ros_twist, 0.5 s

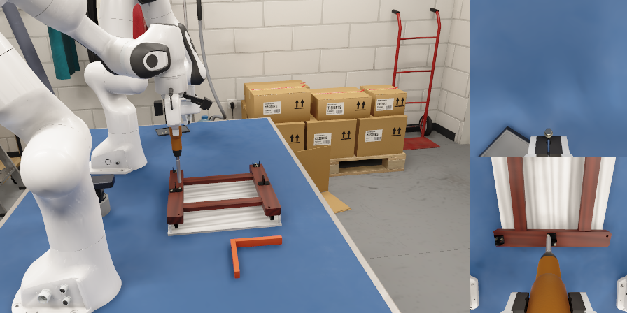R 269 -5 250, 1 0 -100, 0 -100 0, 35. L 292 652 63, 0 -25 -97, -52 -83 22, 2. Camera 319 -1138 618, 9 92 -38, 99 -11 -3

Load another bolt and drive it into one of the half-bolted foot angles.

right_twist: {linear: {x: -0.001, y: 0.000, z: 0.002}, angular: {x: 0.00, y: 0.00, z: 0.00}}
right_gripper: {position: 0.000}
left_twist: {linear: {x: 0.146, y: -0.155, z: 0.032}, angular: {x: -0.41, y: -0.15, z: -0.39}}
left_gripper: {position: 0.000}
